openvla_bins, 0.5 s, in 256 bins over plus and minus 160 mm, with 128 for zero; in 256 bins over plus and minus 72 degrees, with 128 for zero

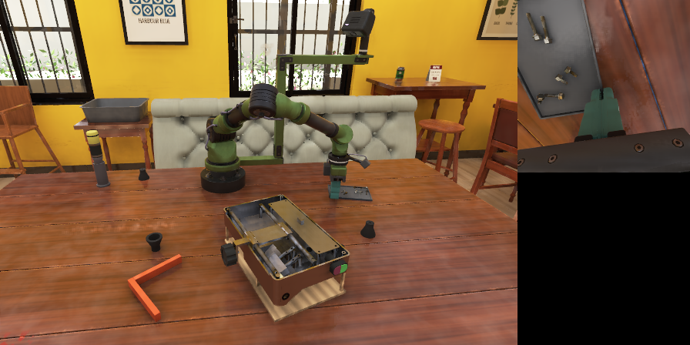R 266 78 1087, 0 91 42, -14 42 -90, 3. Camera 535, 1 -91 -42

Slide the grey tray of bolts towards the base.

101 137 107 128 128 128 0
